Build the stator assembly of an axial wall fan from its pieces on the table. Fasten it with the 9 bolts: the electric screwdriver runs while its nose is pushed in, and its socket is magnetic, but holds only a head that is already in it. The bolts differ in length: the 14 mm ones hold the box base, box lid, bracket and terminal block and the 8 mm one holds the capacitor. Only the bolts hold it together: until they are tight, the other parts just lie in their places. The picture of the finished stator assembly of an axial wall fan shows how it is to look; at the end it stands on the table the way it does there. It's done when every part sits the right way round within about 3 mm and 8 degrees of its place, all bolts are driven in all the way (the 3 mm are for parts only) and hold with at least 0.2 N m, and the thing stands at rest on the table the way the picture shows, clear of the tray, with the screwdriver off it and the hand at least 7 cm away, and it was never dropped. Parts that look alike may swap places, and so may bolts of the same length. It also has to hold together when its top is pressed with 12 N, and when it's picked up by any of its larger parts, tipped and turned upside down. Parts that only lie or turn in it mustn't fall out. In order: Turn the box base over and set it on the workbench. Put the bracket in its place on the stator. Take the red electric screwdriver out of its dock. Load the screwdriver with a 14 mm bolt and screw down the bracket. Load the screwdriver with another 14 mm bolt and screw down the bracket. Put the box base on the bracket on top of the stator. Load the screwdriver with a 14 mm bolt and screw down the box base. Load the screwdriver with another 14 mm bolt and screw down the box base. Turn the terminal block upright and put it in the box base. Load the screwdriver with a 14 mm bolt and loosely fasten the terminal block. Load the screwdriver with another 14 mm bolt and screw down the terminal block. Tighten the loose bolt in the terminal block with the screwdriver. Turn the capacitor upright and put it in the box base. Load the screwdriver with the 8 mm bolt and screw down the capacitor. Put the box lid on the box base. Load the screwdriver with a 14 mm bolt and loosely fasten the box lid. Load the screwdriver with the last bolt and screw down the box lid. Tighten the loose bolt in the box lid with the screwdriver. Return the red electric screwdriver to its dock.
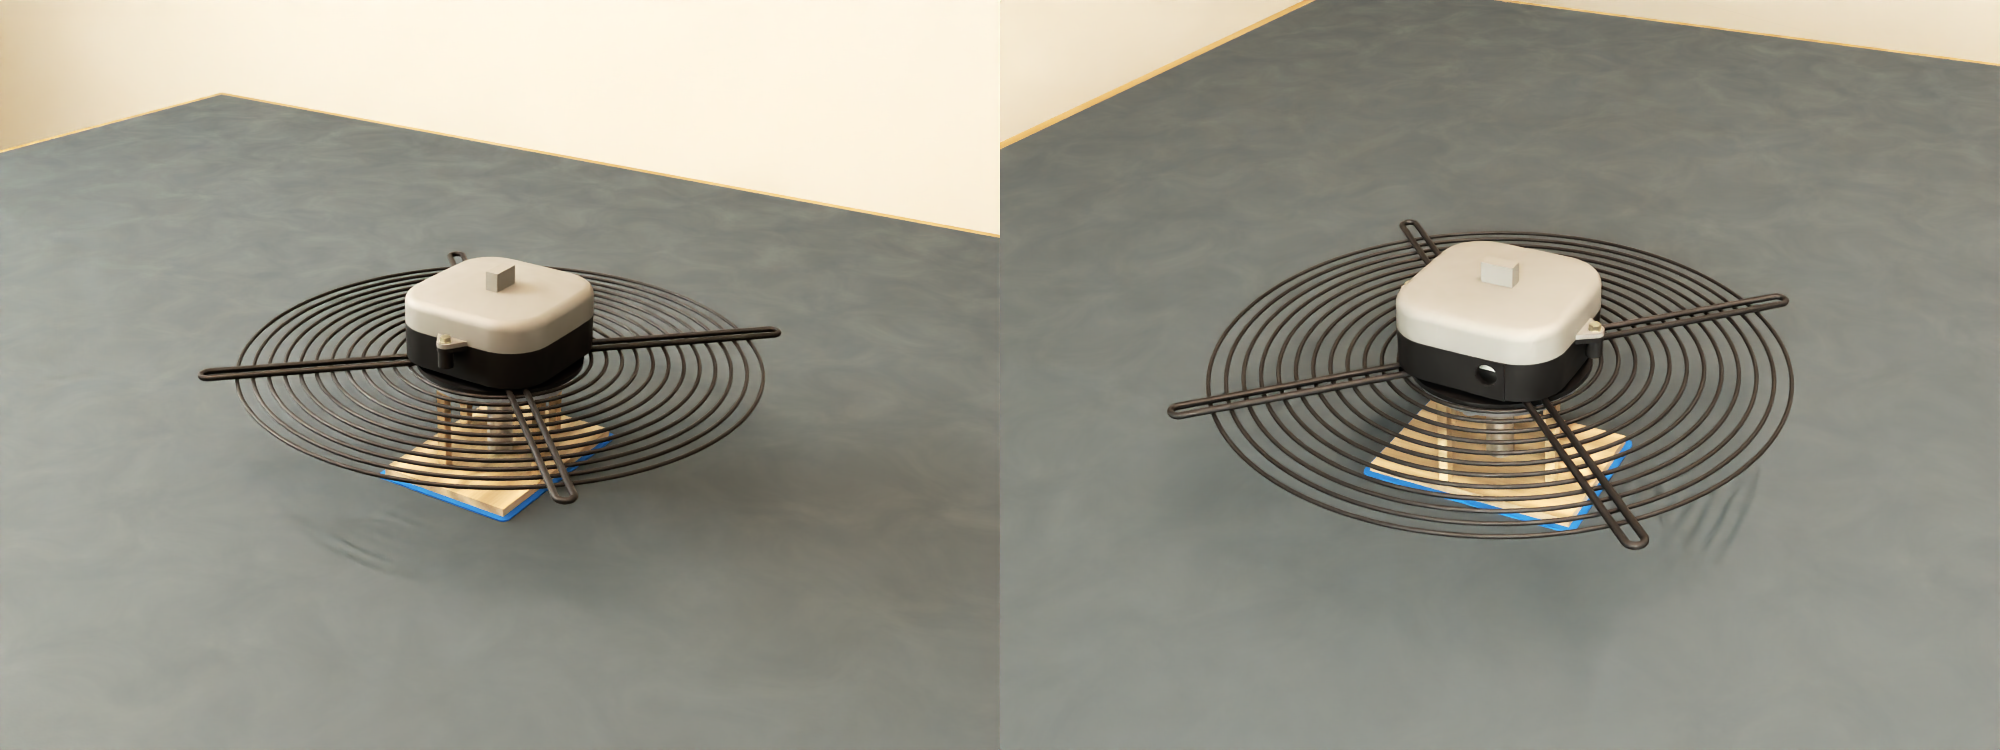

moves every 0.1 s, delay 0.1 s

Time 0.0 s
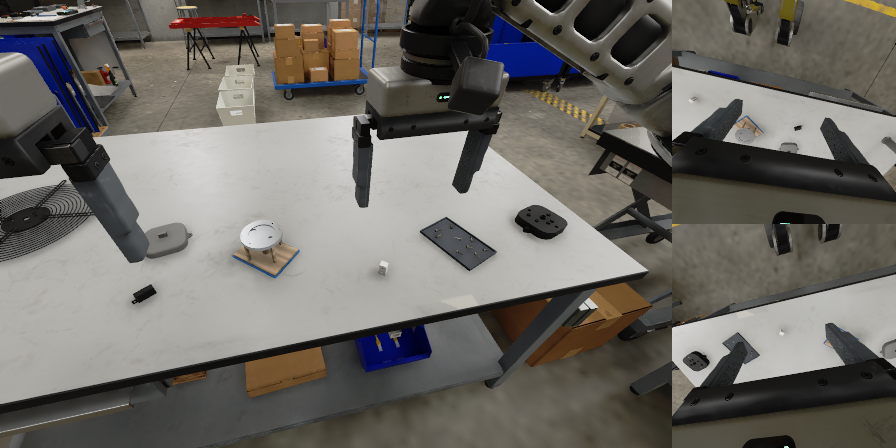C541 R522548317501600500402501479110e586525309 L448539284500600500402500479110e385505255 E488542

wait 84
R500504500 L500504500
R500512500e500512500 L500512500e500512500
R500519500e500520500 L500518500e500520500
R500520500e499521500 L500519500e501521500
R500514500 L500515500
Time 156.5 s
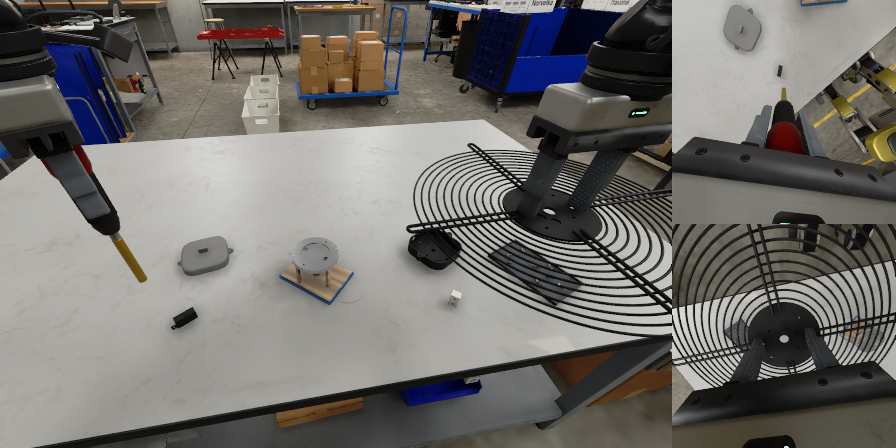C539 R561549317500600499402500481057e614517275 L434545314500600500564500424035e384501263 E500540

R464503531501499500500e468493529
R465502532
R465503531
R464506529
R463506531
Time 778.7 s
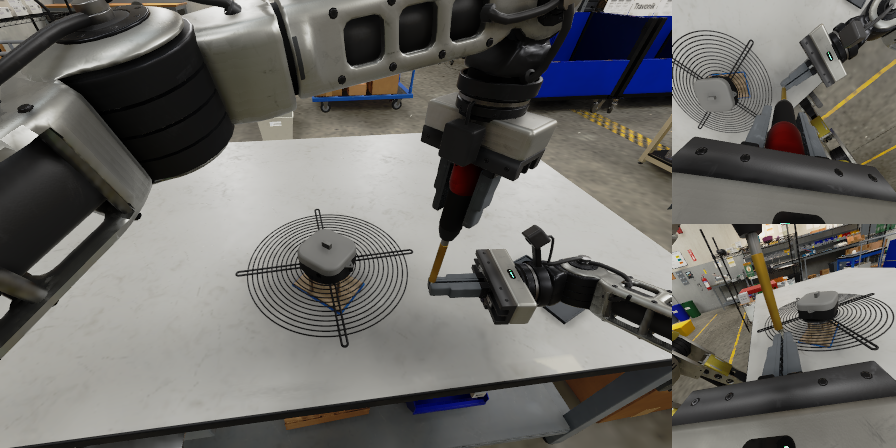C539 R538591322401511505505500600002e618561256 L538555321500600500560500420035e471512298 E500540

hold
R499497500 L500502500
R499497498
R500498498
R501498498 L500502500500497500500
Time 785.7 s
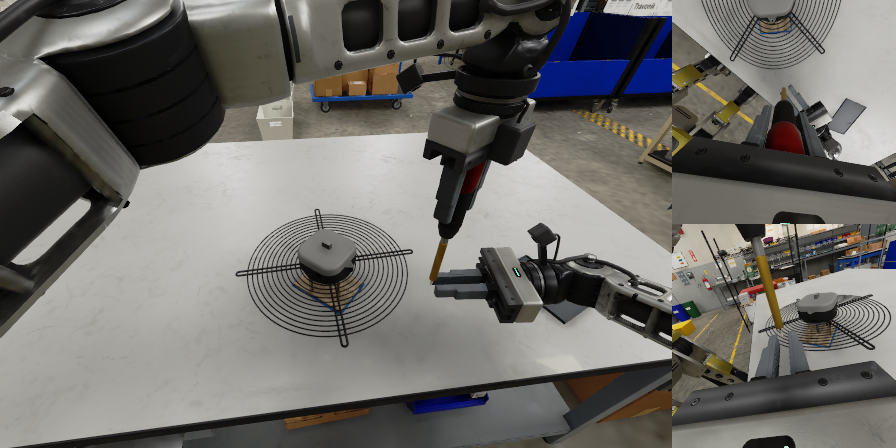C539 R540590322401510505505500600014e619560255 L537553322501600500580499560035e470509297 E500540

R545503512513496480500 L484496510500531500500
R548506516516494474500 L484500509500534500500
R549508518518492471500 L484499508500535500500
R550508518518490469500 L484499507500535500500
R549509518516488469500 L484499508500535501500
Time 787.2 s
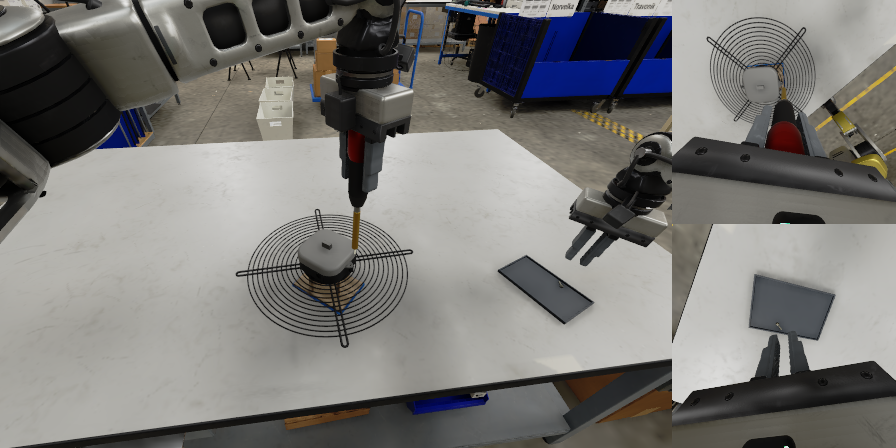C539 R618602346494600499418496557014e615543274 L508553338501600500560500420035e446513303 E500540

R501526501
R500518500
R499509500
hold
hold
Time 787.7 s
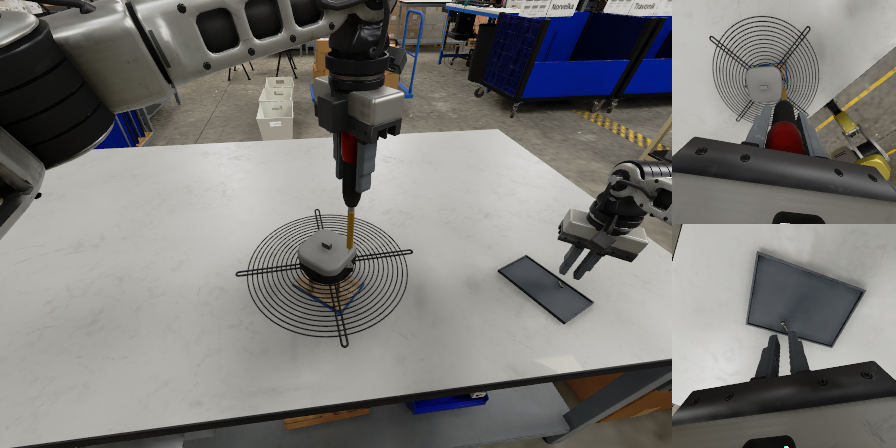C539 R620613347500600499415500553014e612547276 L506554339501600500560500420035e445513303 E500540

R500500500
hold
hold
hold
hold
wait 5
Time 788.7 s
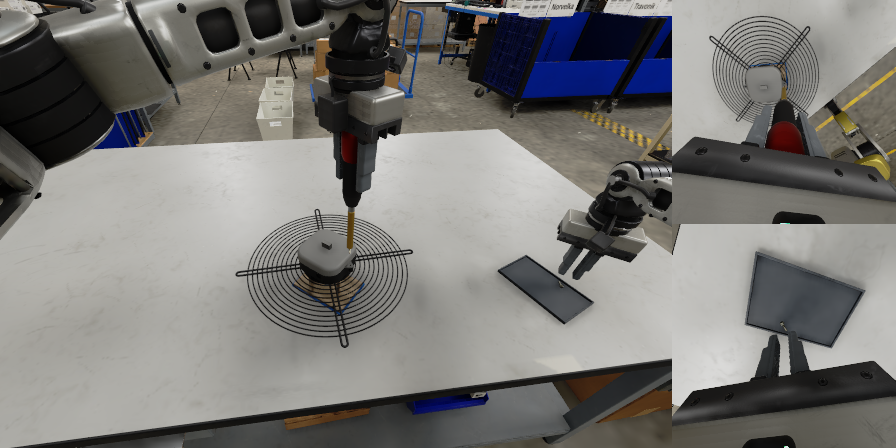C539 R619613347499600499415500553014e612547276 L507554339501600500560500420035e445513303 E500540

hold
hold
hold
hold
hold
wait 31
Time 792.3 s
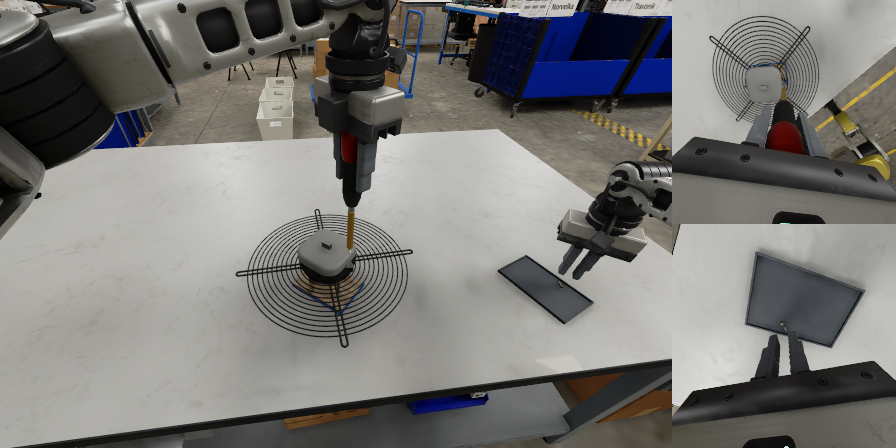C539 R619613347499600499415500553014e612547276 L507554339501600500560500420035e445513303 E500540

L500502500
L501508500
L501513500
L502514501
L502510501
L501505500
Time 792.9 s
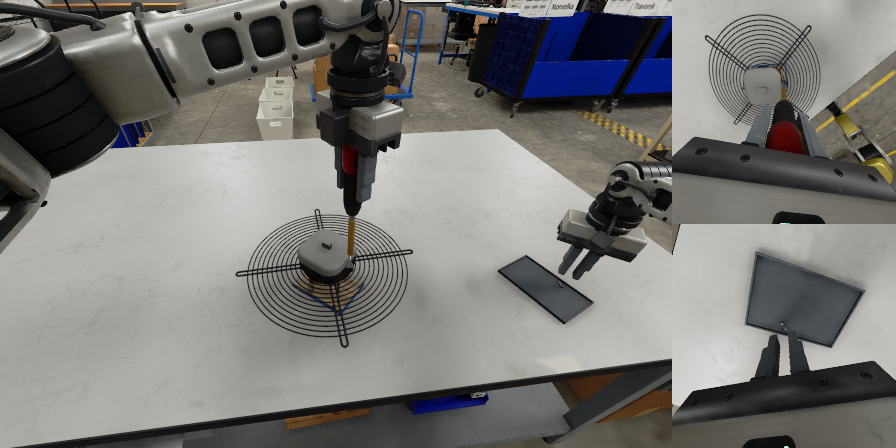C539 R619613347499600499415500553014e612547276 L507559339501600500560500420035e445515303 E500540

hold
hold
hold
hold
hold
L500501500
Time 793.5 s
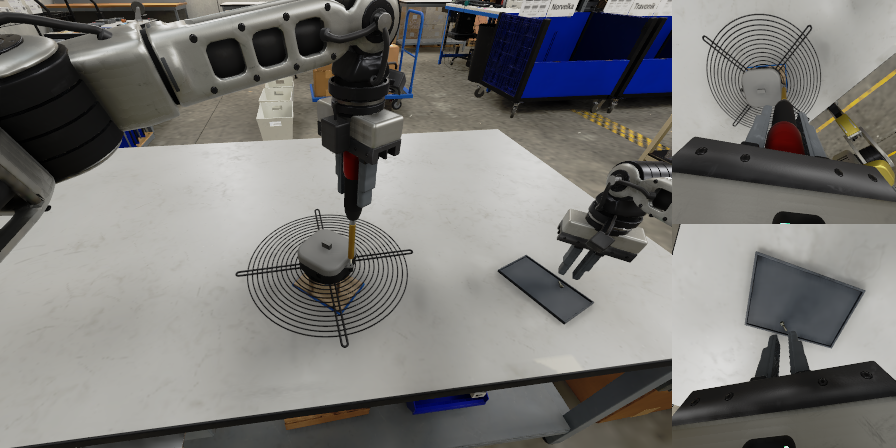C539 R619613347499600499415500553014e612547276 L507560339501600500560500420035e445516304 E500540

L500502500
L500503500
L500502500
L499501500
L499501500
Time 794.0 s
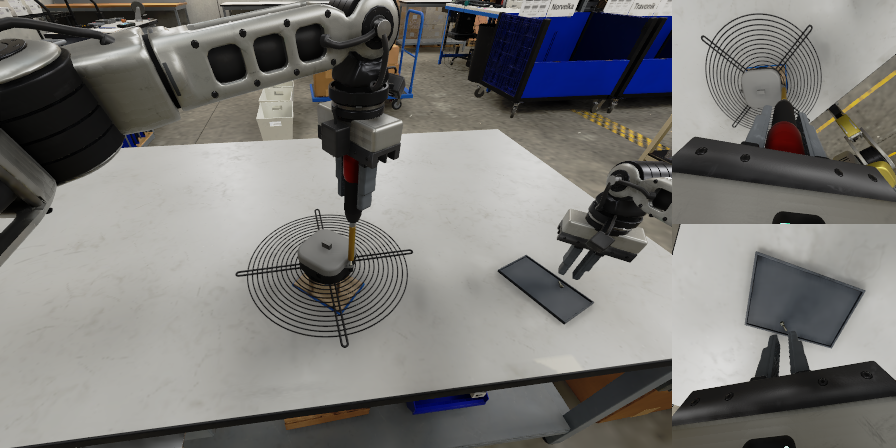C539 R619613347499600499415500553014e612547276 L507561339501600500560500420035e445517304 E500540

L500501500
L501502500
hold
hold
hold
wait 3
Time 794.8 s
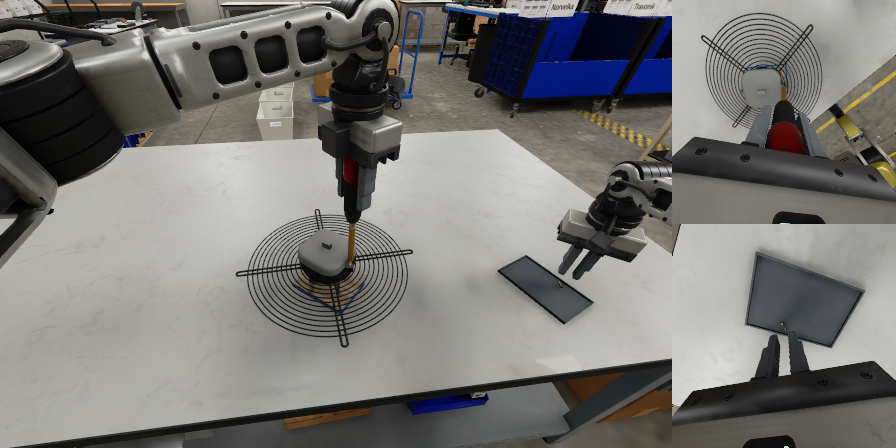C539 R619613347499600499415500553014e612547276 L507562339500600500560500420035e445517304 E500540

hold
L500500500
L500497500
L500495499
hold
L501499499
hold
L500501499
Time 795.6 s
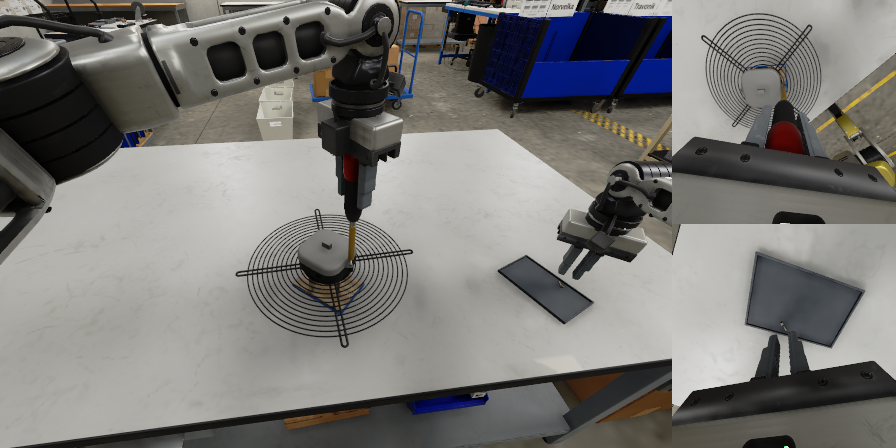C539 R619613347499600499415500553014e612547276 L507561339501600500560500420035e445517304 E500540

L500502499
L500502500
L500502501
hold
L500502501
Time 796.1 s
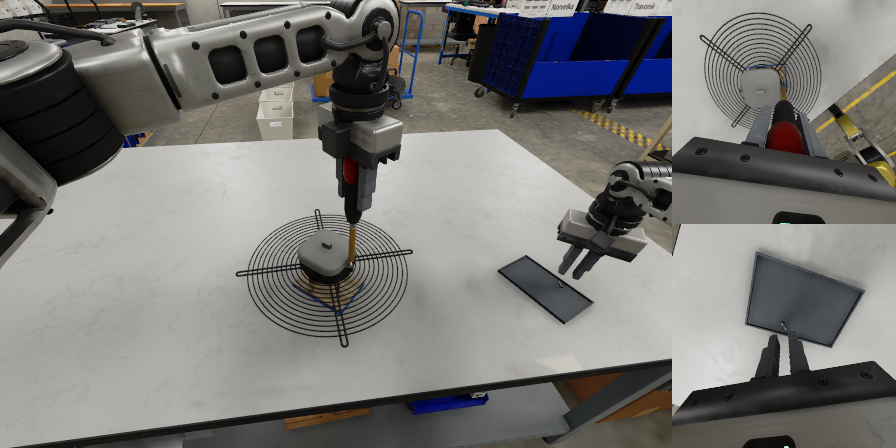C539 R619613347499600499415500553014e612547276 L507562339501600500560499420035e445517304 E500540

L500503501
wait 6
L500501501
L500500501
L500500501
L501500500
L501500500
L501500501
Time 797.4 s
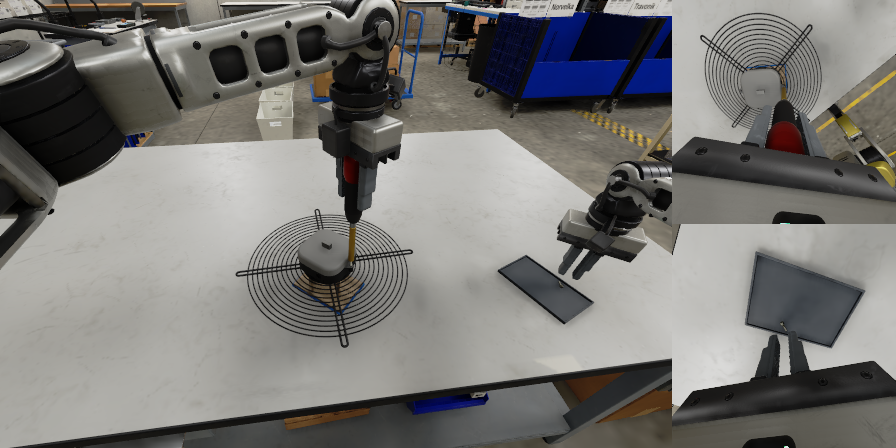C539 R619613347499600499415500553014e612547276 L507562339500600500560500420035e445517304 E500540

L501501501
L501502501
L500504501
L500504501
hold
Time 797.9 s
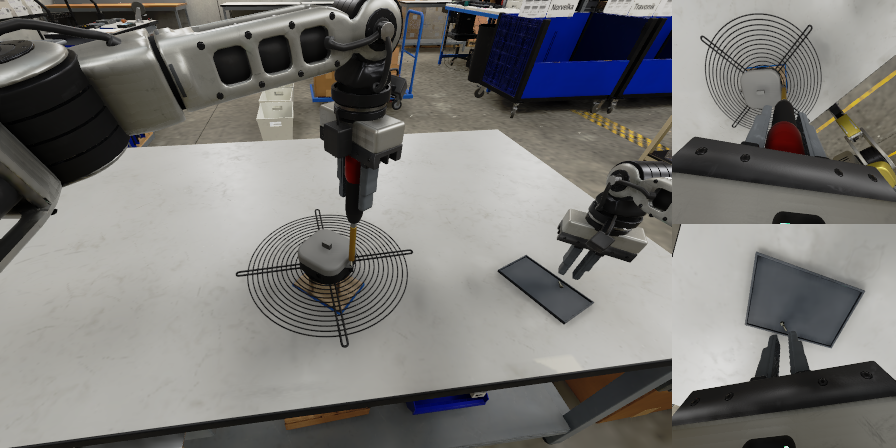C539 R619613347499600499415500553014e612547276 L508562339500600500560500420035e446517304 E500540

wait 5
L500502501
L500500501
L500500500
hold
L500502500
L500503500
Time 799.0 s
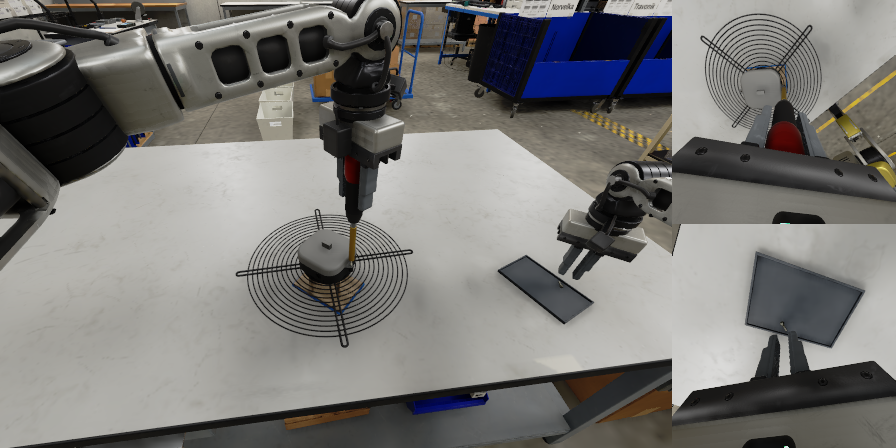C539 R619613347499600499415500553014e612547276 L508562339500600500560500420035e446517304 E500540

L500504500
L500504501
L501504501
hold
hold
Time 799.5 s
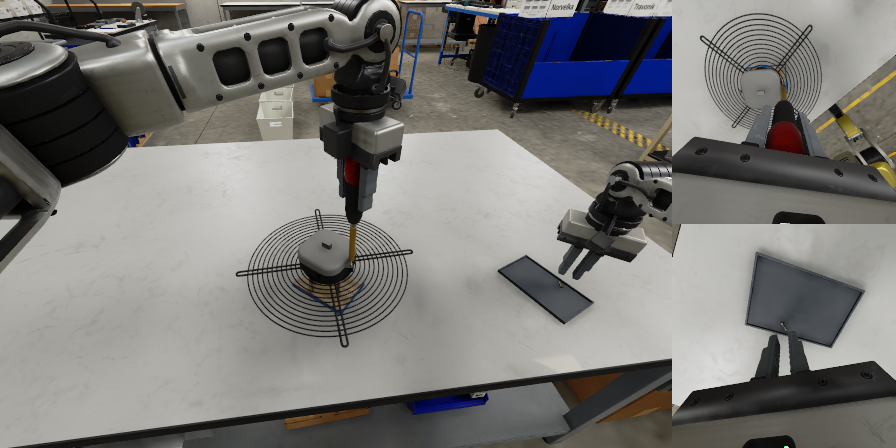C539 R619613347500600499415500553014e612547276 L508562339500600500560500420035e446517304 E500540

L500503500
hold
hold
hold
L499501500
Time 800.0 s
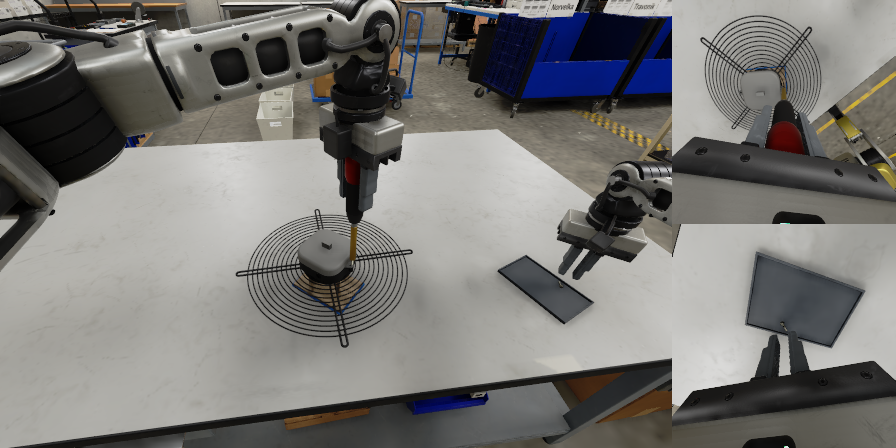C539 R619613347499600499415500553014e612547276 L508562339501600500560500420035e445517304 E500540

L500500500
hold
L500501500
hold
L500501500
L500502500
hold
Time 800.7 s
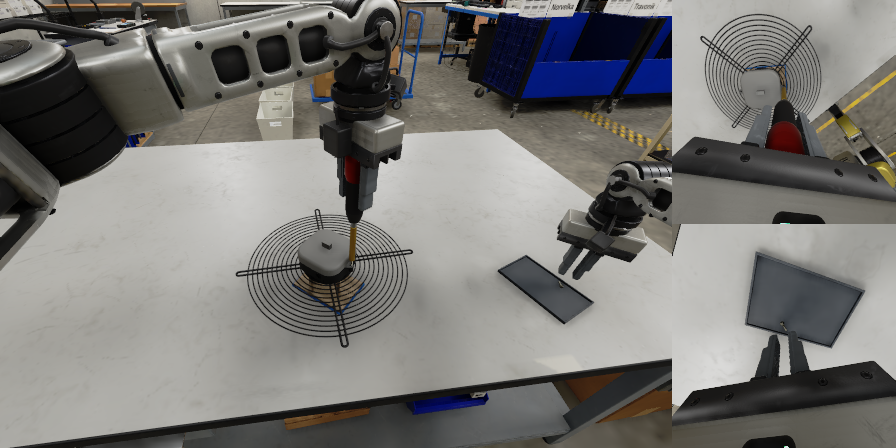C539 R619613347499600499415500553014e612547276 L508562339500600500560500420035e446517304 E500540

L500503500
L500504499
hold
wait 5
L500501500
L500500500
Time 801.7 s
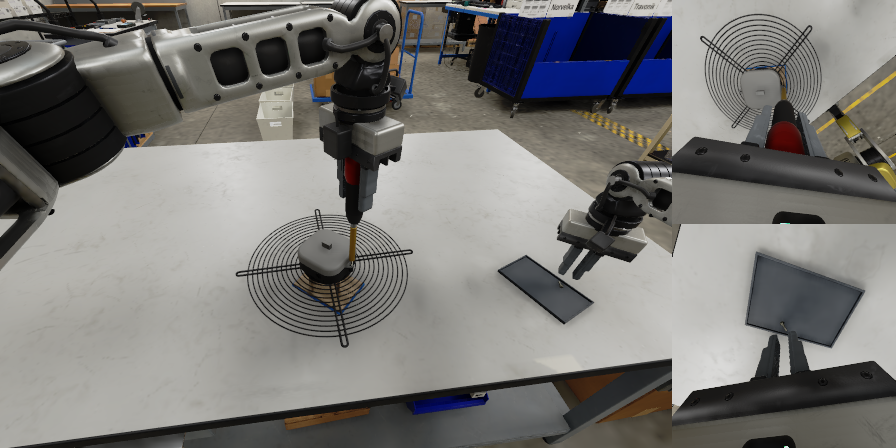C539 R619613347499600499415500553014e612547276 L508562339500600500560500420035e445517304 E500540

L500500500
L500500500
L500501500
L500502500
L500503500
L500504500
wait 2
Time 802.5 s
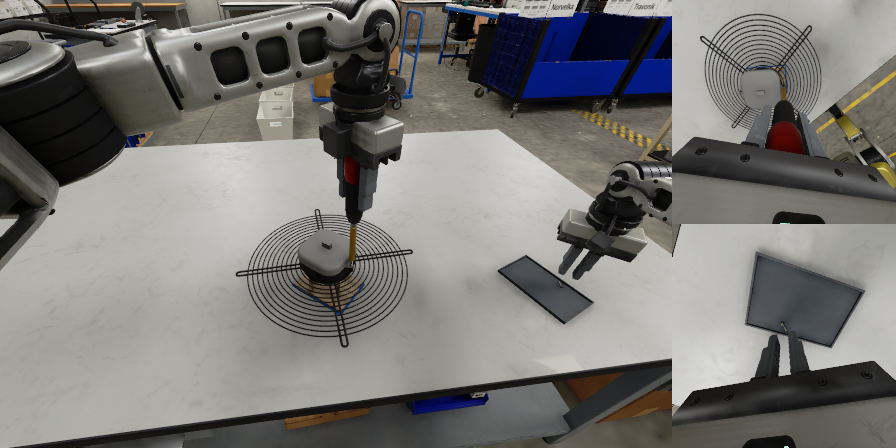C539 R619613347499600499415500553014e612547276 L508562339501600500560500420035e445517304 E500540

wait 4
L500501500
L500499500
L500499500
hold
L500501500
hold
L500503500
hold
L500503499
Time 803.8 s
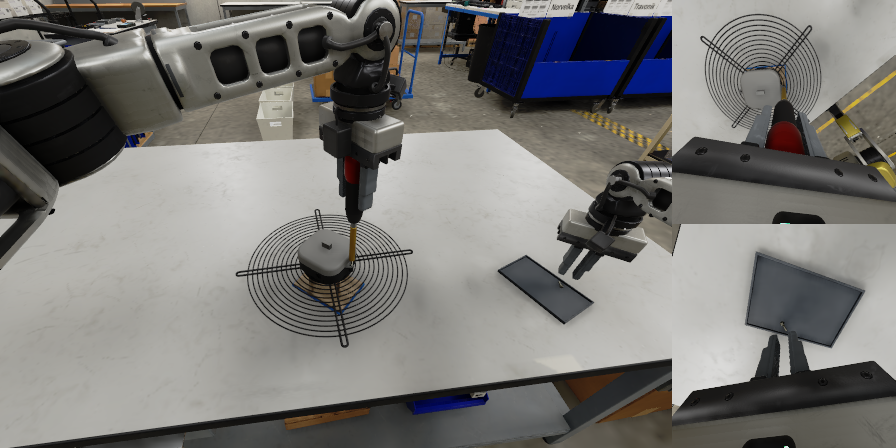C539 R619613347499600499415500553014e612547276 L508562339501600500560500420035e445517304 E500540

hold
hold
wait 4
L499501500
L499499501
L499499500
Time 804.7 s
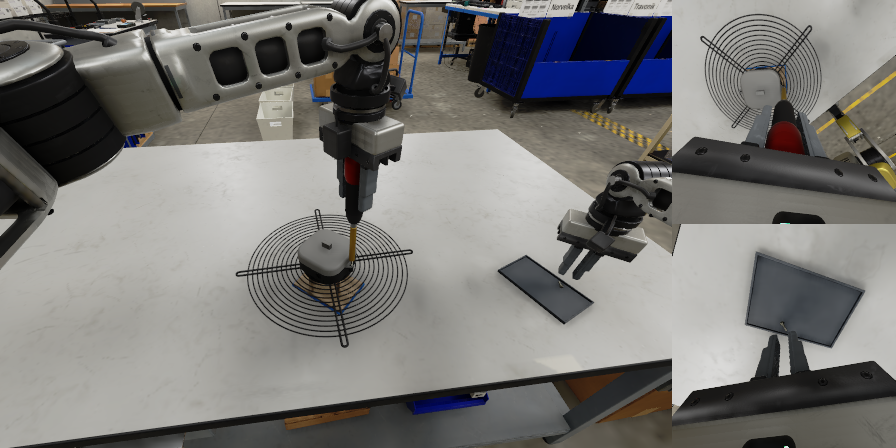C539 R619613347499600499415500553014e612547276 L508562339501600500560500420035e445517304 E500540

hold
L500501499
L501502500
L501503500
L501504500
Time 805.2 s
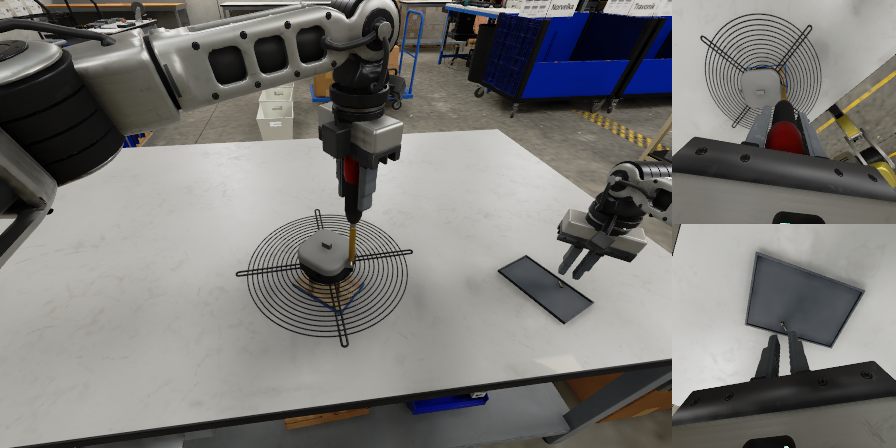C539 R619613347499600499415500553014e612547276 L508562339501600500560500420035e445517304 E500540

hold
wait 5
L501502500
L501500500
hold
hold
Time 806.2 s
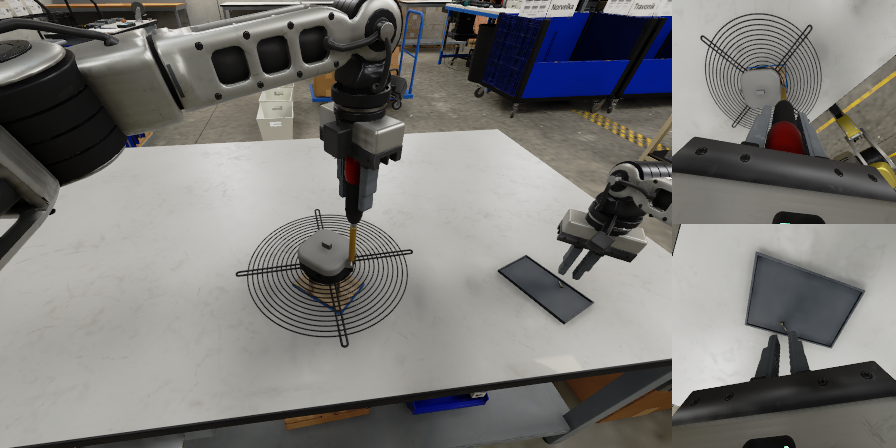C539 R619613347499600499415500553014e612547276 L508562339500600500560500420035e446517304 E500540

hold
L501502500
L501503500
L501504500
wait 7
L501501500
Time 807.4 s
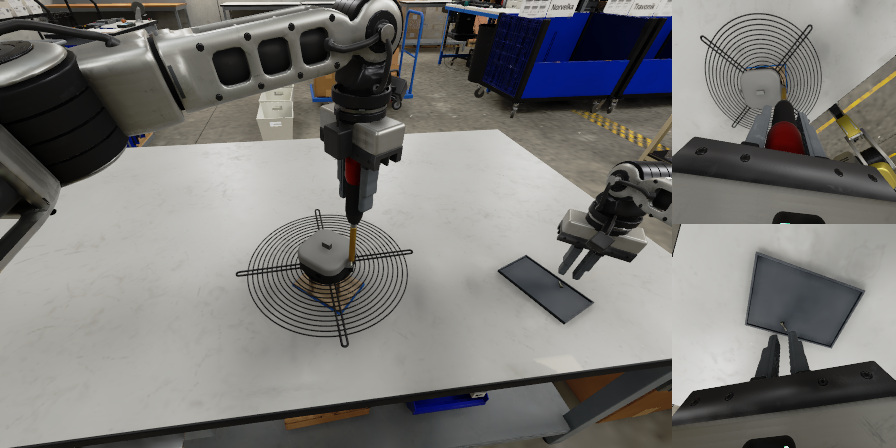C539 R619613347499600499415500553014e612547276 L508562339500600500560500420035e446517304 E500540

L501499500
L500500501
hold
L499501501
L499502501
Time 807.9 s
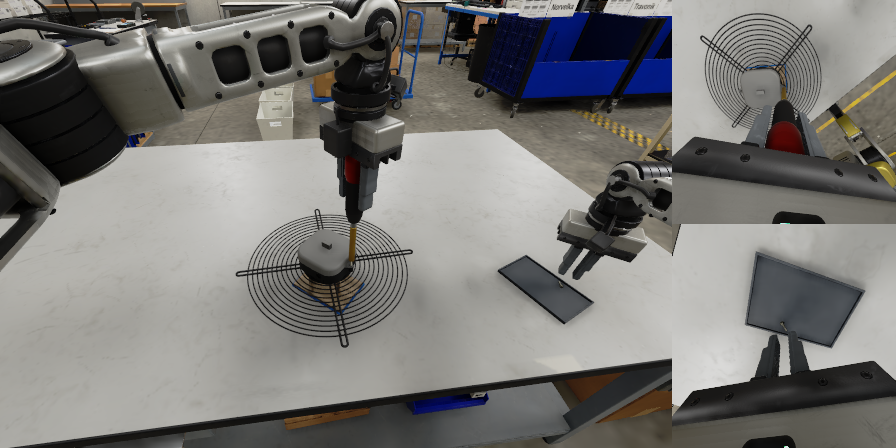C539 R619613347499600499415500553014e612547276 L508562339500600500560500420035e446517304 E500540

L499503501
L500503500
L500503500
hold
hold
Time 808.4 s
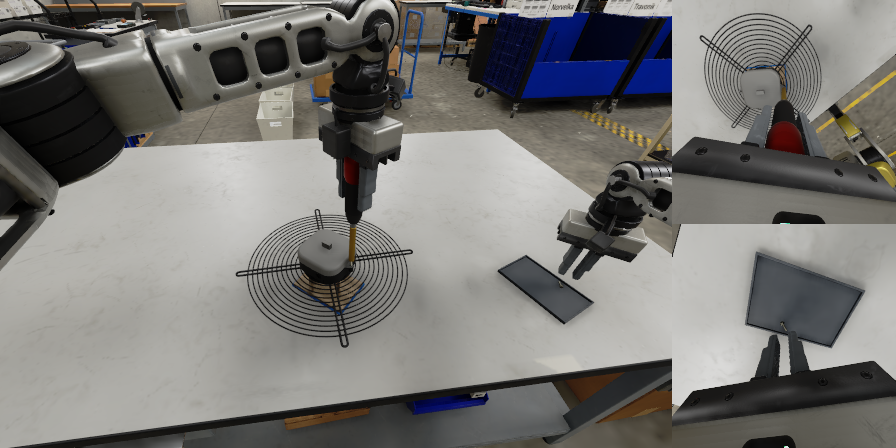C539 R619613347499600499415500553014e612547276 L508562339501600500560499420035e445517304 E500540

hold
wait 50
L500496500
L500489500
L500484500
L500482500
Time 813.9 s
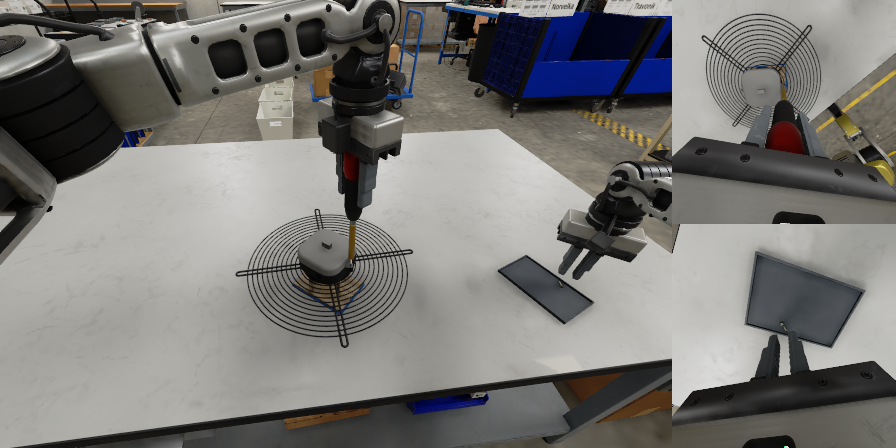C539 R619613347499600499415500553014e612547276 L507559339500600500560499420035e445516303 E500540

L500488500
L500495500
hold
hold
hold
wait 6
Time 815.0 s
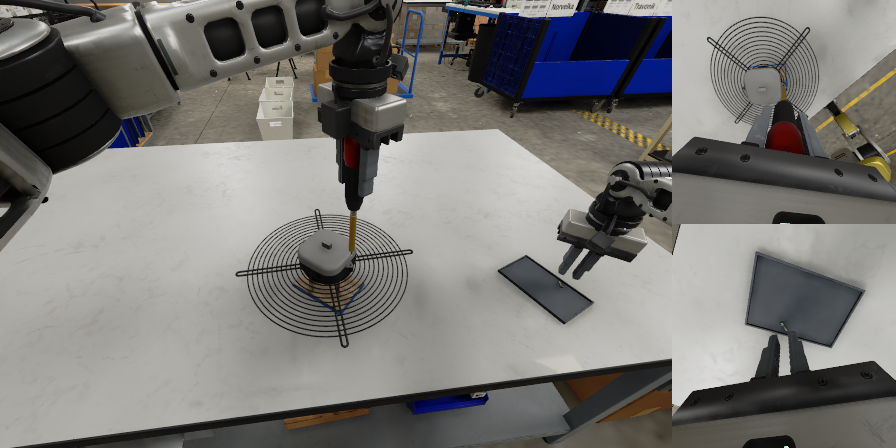C539 R619613347499600499415500553014e612547276 L507556339501600500560500420035e446514303 E500540

hold
hold
hold
hold
hold
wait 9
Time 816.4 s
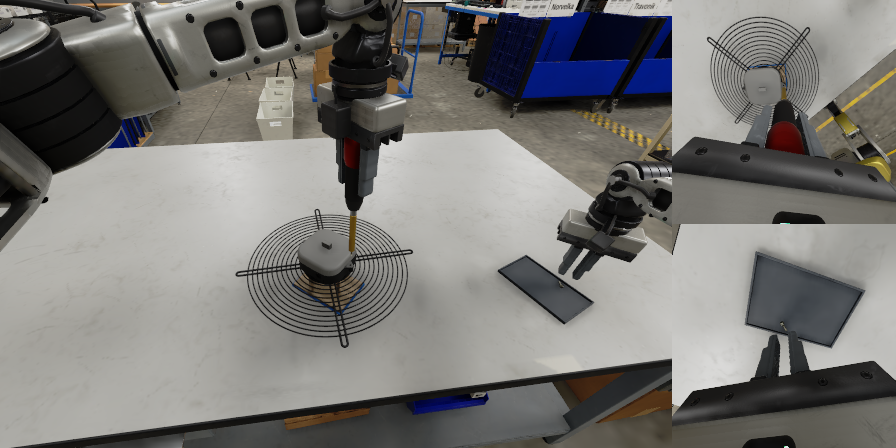C539 R619613347499600499415500553014e612547276 L507556339501600500560500420035e446514303 E500540

hold
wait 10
L500501500
L500506500
L500510501
L500510500
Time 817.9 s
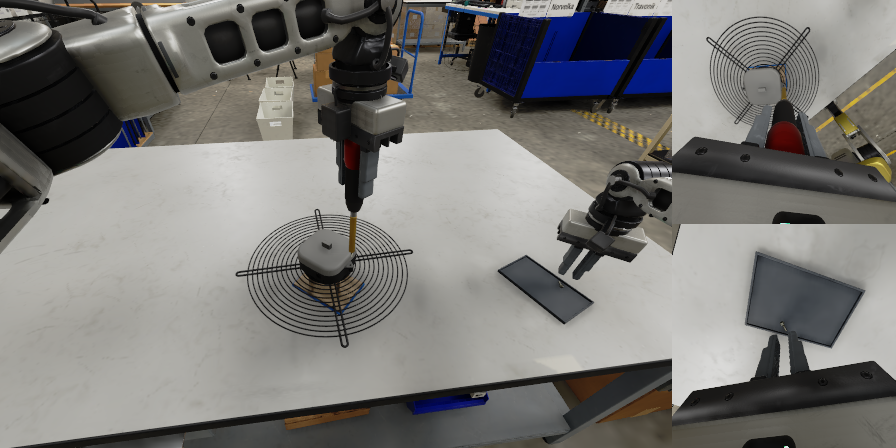C539 R619613347499600499415500553014e612547276 L507557339501600500560500420035e446515303 E500540

L500507500
hold
hold
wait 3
L500500499
L499502499
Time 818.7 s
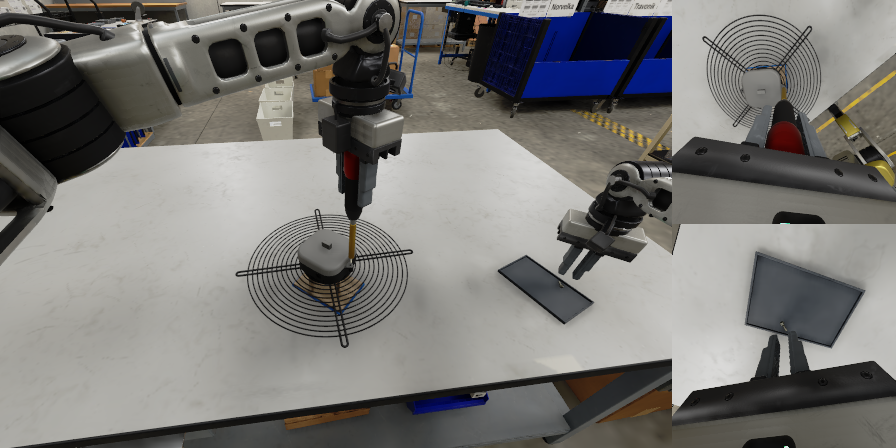C539 R619613347499600499415500553014e612547276 L507560339501600500560500420035e445516304 E500540

L498503500
L499502500
L500502500
L500502500
L500502500
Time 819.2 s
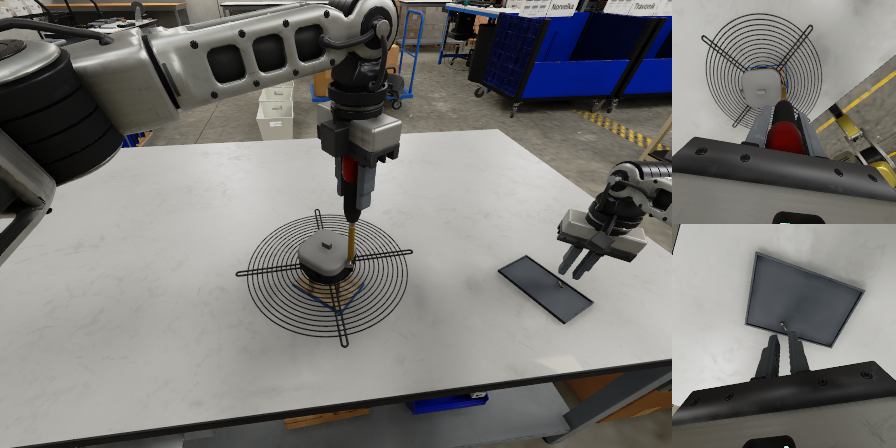C539 R619613347499600499415500553014e612547276 L507562339501600500560500420035e445517304 E500540

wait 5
L500501500
L500499500
L500496500
L500496499
L501497499
L501499499
